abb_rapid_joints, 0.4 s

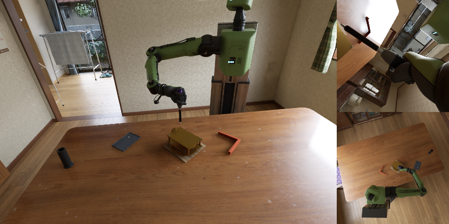R joints -28 83 110 50 -29, 435 -248 1031, 85 53 -4, -53 85 -3, 0, tips 35 63 103, 20 37 68, 5 36 68, -10 33 62. Torso joints 688. Base. Camera 1207 -95 1440, -82 -25 -51, -26 96 -6
MoveAbsJ [-27.6,82.5,110.0,50.0,-28.6], vmax, fine, tool0;
g_MoveTo 0.0;
Set_thumb [35.0,63.5,103.2];
Set_index [19.8,37.2,68.2];
Set_middle [5.3,35.9,67.9];
Set_ring [-9.7,33.1,61.8];
Set_torso [687.6];
Set_base [0.0,0.0,0.0];

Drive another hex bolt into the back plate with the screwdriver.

MoveAbsJ [-28.1,80.8,111.3,44.5,-29.6], vmax, fine, tool0;
Set_thumb [34.2,65.5,102.2];
Set_index [20.9,46.2,57.1];
Set_middle [4.9,46.9,58.9];
Set_ring [-9.7,44.1,52.9];
